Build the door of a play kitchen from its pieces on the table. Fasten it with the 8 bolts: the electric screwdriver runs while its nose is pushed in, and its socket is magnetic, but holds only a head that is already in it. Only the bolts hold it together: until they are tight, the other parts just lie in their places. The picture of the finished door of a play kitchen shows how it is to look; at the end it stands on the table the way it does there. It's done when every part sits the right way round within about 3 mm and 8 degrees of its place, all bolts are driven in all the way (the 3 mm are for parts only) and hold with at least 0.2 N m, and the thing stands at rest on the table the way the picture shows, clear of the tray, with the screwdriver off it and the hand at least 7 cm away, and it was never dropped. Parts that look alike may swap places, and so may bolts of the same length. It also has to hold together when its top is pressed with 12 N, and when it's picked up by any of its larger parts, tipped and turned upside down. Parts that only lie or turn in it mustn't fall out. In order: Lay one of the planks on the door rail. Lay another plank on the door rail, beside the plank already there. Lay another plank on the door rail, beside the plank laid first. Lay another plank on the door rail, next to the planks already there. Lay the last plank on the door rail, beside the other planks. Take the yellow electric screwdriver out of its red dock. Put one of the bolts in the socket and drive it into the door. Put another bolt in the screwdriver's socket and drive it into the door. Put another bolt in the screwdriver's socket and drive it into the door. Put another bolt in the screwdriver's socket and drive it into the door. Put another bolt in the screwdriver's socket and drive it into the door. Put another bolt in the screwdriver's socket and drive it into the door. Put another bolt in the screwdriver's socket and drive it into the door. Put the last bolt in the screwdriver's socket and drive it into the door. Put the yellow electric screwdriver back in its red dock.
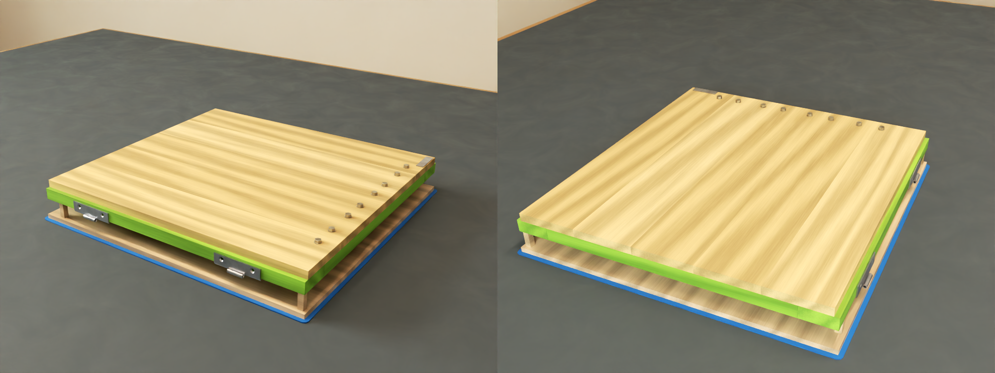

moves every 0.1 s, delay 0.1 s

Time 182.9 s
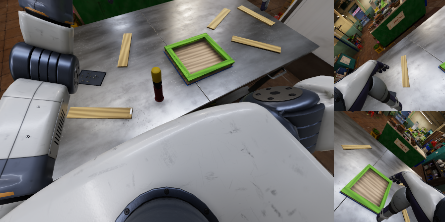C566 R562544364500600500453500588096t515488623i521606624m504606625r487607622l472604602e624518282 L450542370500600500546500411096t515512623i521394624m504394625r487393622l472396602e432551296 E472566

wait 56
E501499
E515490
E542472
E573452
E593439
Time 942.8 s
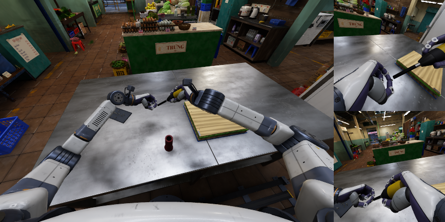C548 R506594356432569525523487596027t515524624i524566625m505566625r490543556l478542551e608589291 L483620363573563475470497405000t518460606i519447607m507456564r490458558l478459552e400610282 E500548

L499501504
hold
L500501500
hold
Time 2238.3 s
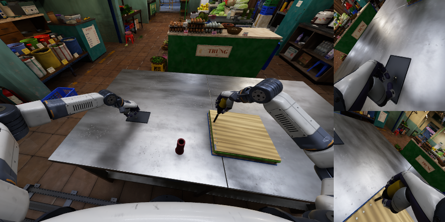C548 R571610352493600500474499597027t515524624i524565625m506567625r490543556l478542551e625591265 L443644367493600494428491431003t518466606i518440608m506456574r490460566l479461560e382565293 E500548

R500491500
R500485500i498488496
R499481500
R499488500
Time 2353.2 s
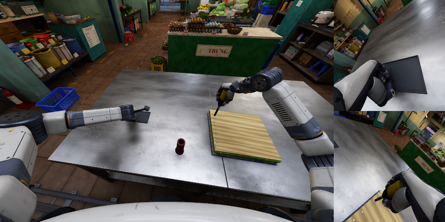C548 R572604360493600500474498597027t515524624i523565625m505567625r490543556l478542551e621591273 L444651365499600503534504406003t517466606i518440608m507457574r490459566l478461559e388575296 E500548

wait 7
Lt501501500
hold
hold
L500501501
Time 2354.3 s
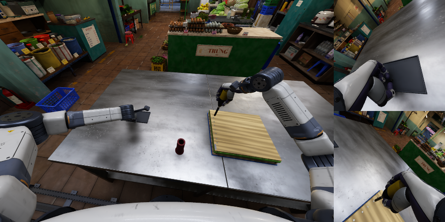C548 R572604360493600500474499597027t515524624i523565625m505567625r490543556l478542551e621591273 L444651365499600503534503406003t518466606i518440608m507457574r490459566l478461559e388575296 E500548

L500502502500500501500
L499502503
L498502504
L497501504t499500500
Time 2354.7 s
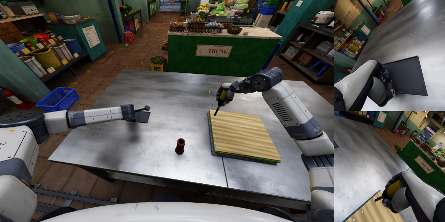C548 R572604360493600500474498597027t515524624i523565625m505567625r490543556l478542551e621591273 L444651367498600503534504406004t518467606i518440608m507457574r490459566l478461559e388575297 E500548

L498501503
L498500503
L498500503
L499501503t500500501
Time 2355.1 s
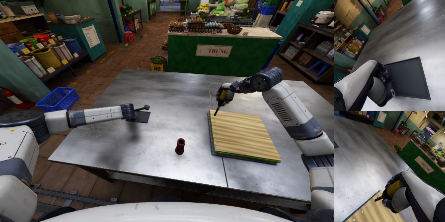C548 R572604360493600500474498597027t515524624i523565625m505567625r490543556l478542551e621591273 L443651368498600503534504406004t517467606i518440608m507457574r490459566l478461559e389575297 E500548

Lt500499501
L500502500t500499500i500501500
L499503500t501496498i500503498m500500498r500500498l501499498
Lm500500497r500500497
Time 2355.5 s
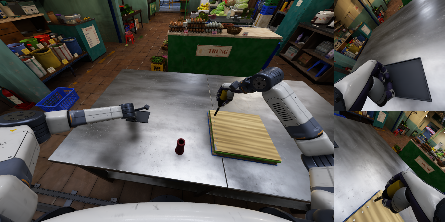C548 R572604360493600500474498597027t515524624i523565625m505567625r490543556l478542551e621591273 L443651369498600503534504406002t517466606i518441607m507457573r490459566l479461559e389575297 E500548

Li501503499m500500497l501500497
Li500502500m500500497r500500497l500500498
L500502499t500499500m500500497r500500497l500500498
Lm500500497l500500498
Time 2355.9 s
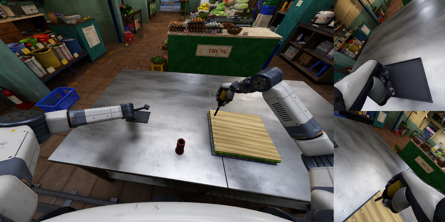C548 R572604360493600500474499597027t515524624i523565625m505567625r490543556l478542551e621591273 L443652369498600503534504406000t518462604i519444606m507457569r490459562l479460556e389575297 E500548

Lt500499500i500501500m500500497r500499497l500499498
Lt500499500m500500497l500499498
Lm500499498r500499498l500499498
Lm500499498r500499498
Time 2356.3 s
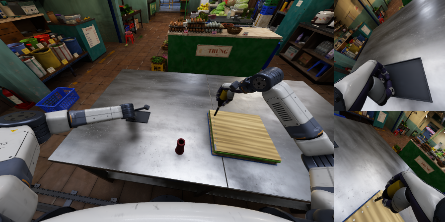C548 R572604360493600500474498597027t515524624i523565625m505567625r490543556l478542551e621591273 L443652369498600503534504406000t518461604i519444606m507456566r490459559l479459553e389575297 E500548

Li500501501
hold
Lt500499500
Li500501500
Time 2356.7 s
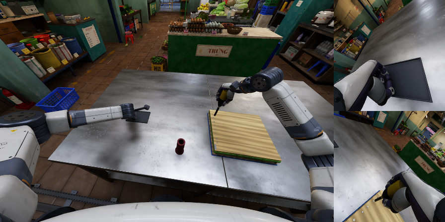C548 R572604360493600500474498597027t515524624i523565625m505567625r490543556l478542551e621591273 L443652369498600504534504406000t518461604i519445606m507456564r490458558l478459553e389575297 E500548

Lt500498500
Li500501500
L500500499
L500498499i500502500
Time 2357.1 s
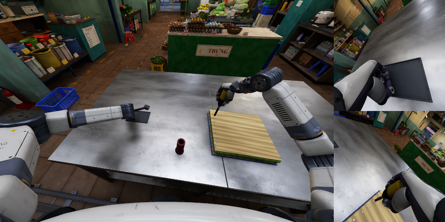C548 R572604360493600500474498597027t515524624i523565625m505567625r490543556l478542551e621591273 L443652368498600503534504406000t518460604i519445606m507456564r490458558l478459553e389575297 E500548

Rt501529490 L500497499
L500495500
L499493500t500498500
L499491500
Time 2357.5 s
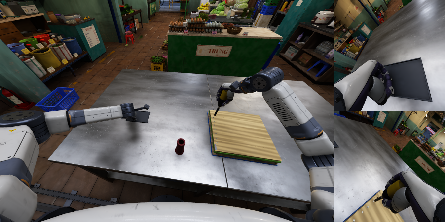C548 R572604359493600500474499597027t515524624i523565625m505567625r490543556l478542551e621591273 L443650368498600503534504406000t518460605i519446606m507456564r490458558l478459553e388574297 E500548

L500488500i500502500
L500486500
L500489499t500498499
Lt500497499i501503499
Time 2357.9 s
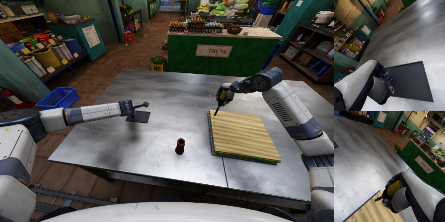C548 R572604360493600500474498597027t515524624i523565625m505567625r490543556l478542551e621591273 L443645368498600503534504406000t518460605i519446607m507456564r490458558l478459553e387573296 E500548

hold
hold
Li500503498
hold
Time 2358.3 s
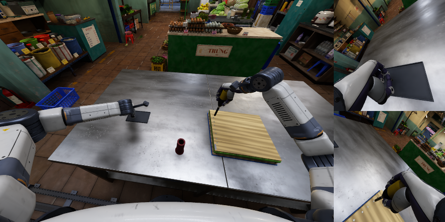C548 R572604359493600500474499597027t515524624i523565625m505567625r490543556l478542551e621591273 L443645368498600503534504406000t518459606i519447607m507456564r490458558l478459553e387572296 E500548

L500500500
hold
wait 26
Ri499488497
hold
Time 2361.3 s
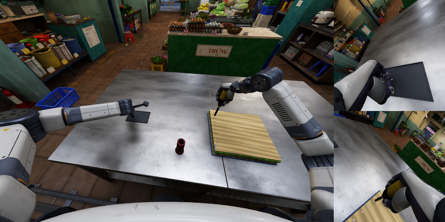C548 R572604359493600500474499597027t515524624i523565625m505567625r490543556l478542551e621591273 L443645368498600503534504406000t518459606i519447607m507456564r490458558l478459553e387573296 E500548

hold
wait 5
Rt502529491 Lt501497499
hold
hold
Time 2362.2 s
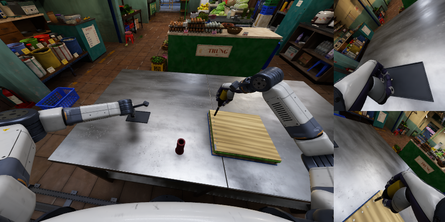C548 R572604359493600500474499597027t515524624i524565626m505567625r490543556l478542551e621591273 L443645368498600503534504406000t518459606i519447607m507456564r490458558l478459553e387573296 E500548

Rt502529490
hold
hold
Ri498488496
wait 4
R497498500500500501500 L500495500
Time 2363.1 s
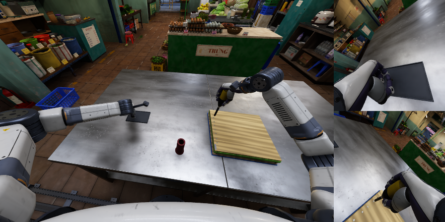C548 R572604359493600500474499597027t515524624i524565625m505567625r490543556l478542551e621591273 L443645368498600503534504406000t518459606i519446607m507456564r490458558l478459553e387573296 E500548

R491495499500501503500 L501484500500501500500
R484492499501503505500t503529490 L502474501500502499500e495485500
R477488498501504507500 L504469500500505498500
R473486497501504508500 L506468500500508497500
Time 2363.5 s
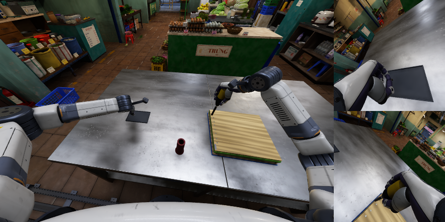C548 R567602359488599501477497597027t515524624i524565626m505567625r490543556l478542551e620592274 L444637369499600503532504405000t518459606i519446607m507456564r490458558l478459553e386569296 E500548

R471485497501505509500 L508467499500509497500
R471486497501505509500 L509467499500510496500
R470486497501505509500 L510468498500511496500
R470487497501505509500 L510469498500511496500e493484495
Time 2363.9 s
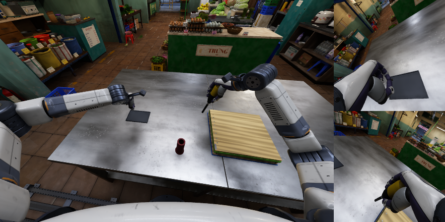C548 R553595358474596504485492599027t515524624i524565626m505567625r490543556l478542551e614595279 L448622368505600503517502401000t518459606i519446607m507456564r490458558l478459553e382562294 E500548

R470487497502505509500 L510469498500511496500
R471487497502505510500 L510468497500512495500
R472486496501505510500 L511468497500512495500
R472486496501504509500 L511468497500512494500
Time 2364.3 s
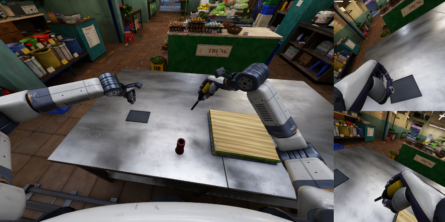C548 R540590357461592508494489599027t515524624i524565625m505567625r490543556l478542551e608599283 L453608367511599502500502400000t518459606i519446607m507456564r490458558l478459553e379556292 E500548

R471486496501504509500 L512470498499513492500
R471487497501505509500 L512473499499513489500
R470487498501505510500 L513479499498512486500
R470487498501505510500 L512487499496510484500e496501495
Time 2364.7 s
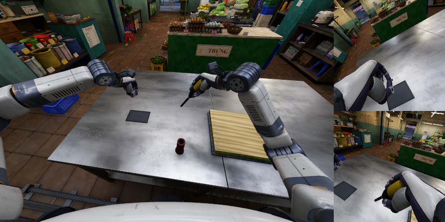C548 R527584356450586512502487599027t515524624i524565625m505567625r490543556l478542551e601602288 L459597366526597497482502402000t518459606i519447607m507456564r490458558l478459553e378555290 E500548

R470487497501505509500e478507510 L510496499495508483500
R471487497502505509500 L508504499495506482500e496511495
R471488497501505509500 L506511499495504482500
R471486498501505509500 L505510500495503482500
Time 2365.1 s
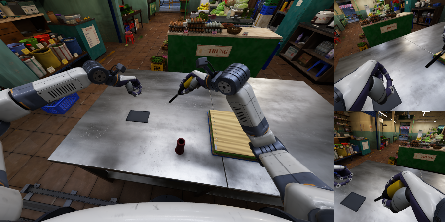C548 R514578355440578518512487598027t515524624i524565625m505567625r490543556l478542551e591604293 L464597365548587487473501404000t518459606i519447607m507456564r490458558l478459553e376558288 E500548

R469487497501505509500 L506513499494504482500
R469489497502504509500 L506514499494504482500
R469492498502504509500 L506515499494503482500
R470498500501504508500e475506501 L506515499495503482500
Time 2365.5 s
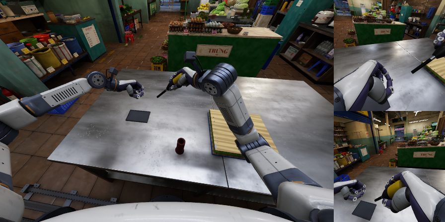C548 R501573355431569524520486597027t515524624i524565625m505567625r490543556l478542551e580607296 L467602365568570477468500405000t518459606i519447607m507456564r490458558l478459553e377568287 E500548

R473506502500503505500t503529490 L505512499496503485500
R478511504 L503508499497502490500
R484512503500500501500 L502504499498501495500
R490508502
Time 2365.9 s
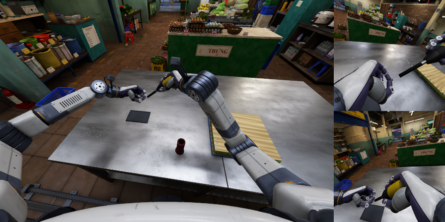C548 R492578356429566525523488597027t515524624i524565625m505567625r490543556l478542551e574610296 L469606364577558472465501406000t518459606i519447607m507456564r490458558l478459553e378575286 E500548

R496504501
hold
L500499500
L500499500
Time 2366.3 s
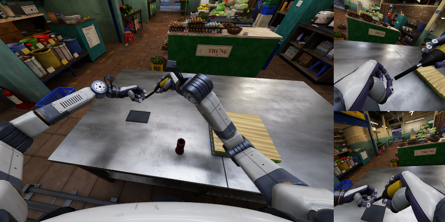C548 R490579356428565525523488597027t515524624i524565625m505567625r490543556l478542551e572611295 L469606364577557472465501406000t518459606i519447607m507456564r490458558l478459553e378576286 E500548

hold
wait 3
Rt504529490 Li501504498
hold
hold
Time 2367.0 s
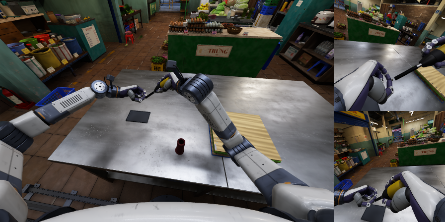C548 R490579356428565525523488597027t515524624i524565625m505567625r490543556l478542551e572611295 L469606364577557472465501406000t518459606i519447608m507456564r490458558l478459553e378576286 E500548

Rt503529490
Lt500497498
hold
hold
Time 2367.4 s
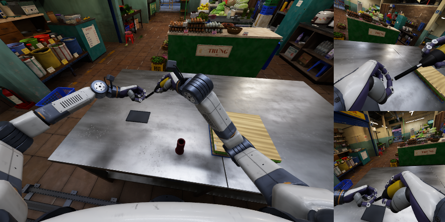C548 R490579356428565525523488597027t515524624i524565625m505567625r490543556l478542551e572611295 L469606364577557472465501406000t518459606i519447608m507456564r490458558l478459553e378576286 E500548

hold
Ri497487496
hold
hold
hold
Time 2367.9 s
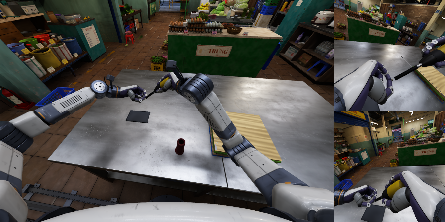C548 R490579356428565525523488597027t515524624i523565626m505567625r490543556l478542551e572611295 L469606364577557472465501406000t518459606i519447608m507456564r490458558l478459553e378576286 E500548

Rm501487495
hold
Ri499487496
hold
hold
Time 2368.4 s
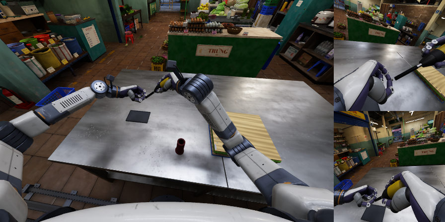C548 R490579356428565525523488597027t515524624i524565626m506567625r490543556l478542551e572611295 L469606364577557472465501406000t518459606i519447608m507456564r490458558l478459553e378576286 E500548

hold
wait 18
Rt504529490
hold
hold
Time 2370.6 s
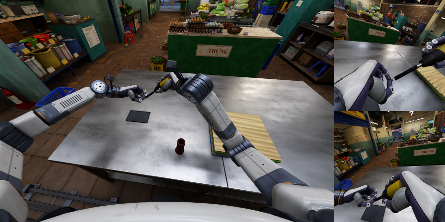C548 R490579356428565525523488597027t516524624i524565626m506567625r490543556l478542551e572611295 L469606364577557472465501406000t518459606i519447608m507456564r490458558l478459553e378576286 E500548

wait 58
Lt500497499
hold
hold
hold
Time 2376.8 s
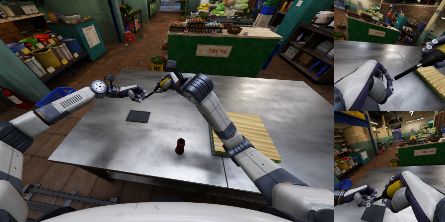C548 R490579356428565525523488597027t516524624i524565626m506567625r490543556l478542551e572611295 L469606364577557472465501406000t518459606i519447608m507456564r490458558l478459553e378576286 E500548

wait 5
L501500499500499502500
L501498497499496507500
L501496497499495509500
L501495497
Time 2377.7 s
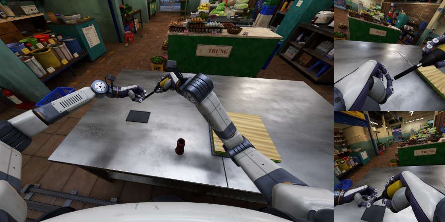C548 R490579356428565525523488597027t516524624i524565626m506567625r490543556l478542551e572611295 L469605364574562474469498405000t518459606i519447608m507456564r490458558l478459553e377572286 E500548

L501497498
L501498499
L501498500
L501498499
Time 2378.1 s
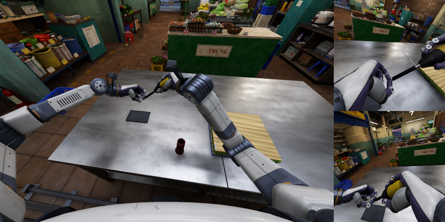C548 R490579356428565525523488597027t516524624i524565626m506567625r490543556l478542551e572611295 L469604363573564475470497405000t518459606i519447608m507456564r490458558l478459553e377571286 E500548

L502498499
L502498500
hold
L501499499
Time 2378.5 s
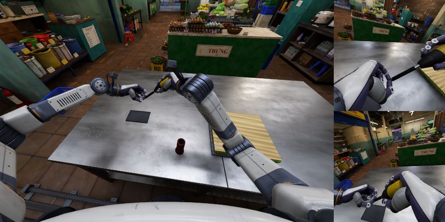C548 R490579356428565525523488597027t516524624i524565626m506567625r490543556l478542551e572611295 L470604363573564475470497405000t518459606i519447608m507456564r490458558l478459553e377570286 E500548

L501499498
L500499497
hold
L500499499
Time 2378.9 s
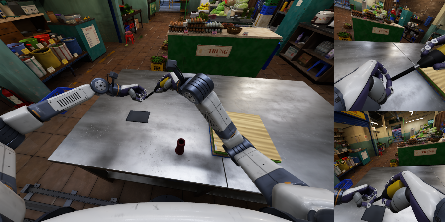C548 R490579356428565525523488597027t516524624i524565626m506567625r490543556l478542551e572611295 L470604363573564475470497405000t517459606i519447608m507456564r490458558l478459553e377570286 E500548

L501499500
hold
L501499500
hold
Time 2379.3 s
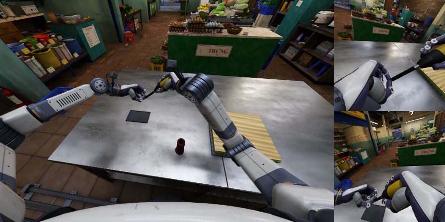C548 R490579356428565525522488597027t516524624i524565626m506567625r490543556l478542551e572611295 L470604363573564475470497405000t517459606i519447608m507456564r490458558l478459553e377570286 E500548

hold
hold
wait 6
Lt502497498
hold
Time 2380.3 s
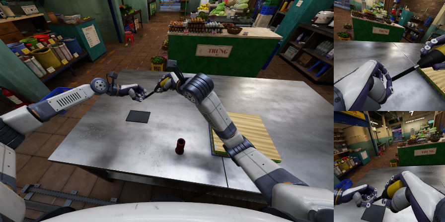C548 R490579356428565525523488597027t516524624i524565626m506567625r490543556l478542551e572611295 L470603363573564475470497405000t518459606i519447608m507456564r490458558l478459553e377570286 E500548

hold
hold
hold
hold
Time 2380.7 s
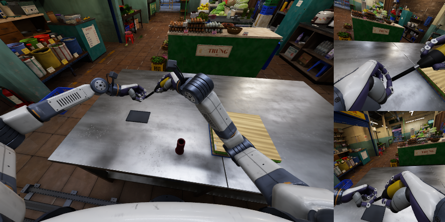C548 R490579356428565525523488597027t516524624i524565626m506567625r490543556l478542551e572611295 L470603363573564475470497405000t518459606i519447608m507456564r490458558l478459553e377570286 E500548

hold
Lt501498499
hold
Rm499488496
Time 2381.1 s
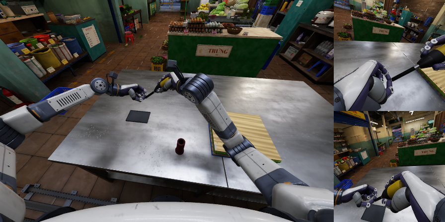C548 R490579356428565525523488597027t516524624i524565626m506567625r490543556l478542551e572611295 L470603363573564475470497405000t518459606i519447608m507456564r490458558l478459553e377570286 E500548

Rt503529490
hold
hold
hold
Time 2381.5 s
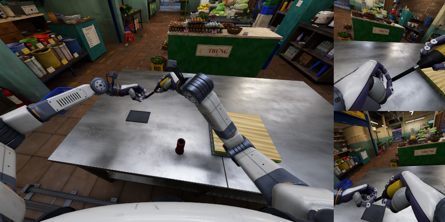C548 R490579356428565525522488597027t516524624i524565626m505567625r490543556l478542551e572611295 L470603363573564475470497405000t518459606i519447608m507456564r490458558l478459553e377570286 E500548

hold
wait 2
Rt502529490
hold
hold
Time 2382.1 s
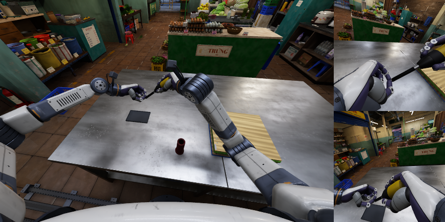C548 R490579356428565525522488597027t515524624i524565626m505567625r490543556l478542551e572611295 L470603363573564475470497405000t518459606i519447608m507456564r490458558l478459553e377570286 E500548

hold
hold
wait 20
Ri497487495
hold
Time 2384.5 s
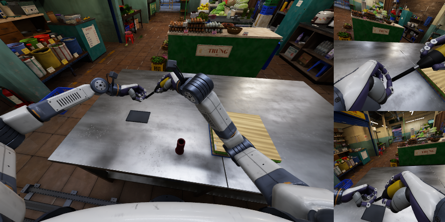C548 R490579356428565525522488597027t515524624i524565625m505567625r490543556l478542551e572611295 L470603363573564475470497405000t518459606i519447608m507456564r490458558l478459553e377570286 E500548

hold
hold
Ri499487496
hold
